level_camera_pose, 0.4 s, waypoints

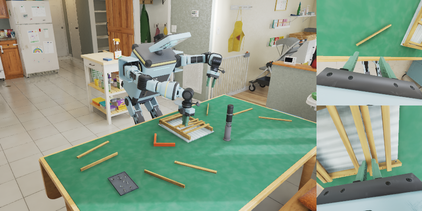R 177 733 1490, -6 100 -5, 59 0 -81, 15. L 433 622 1986, -22 94 -25, -75 -33 -57, 60. Base. Camera 804, 0 37 93, 100 0 0
R544683623494600495559500419015 L608656746478594475425467443060 B500500500

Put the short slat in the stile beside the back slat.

R543684623494600495559500419000
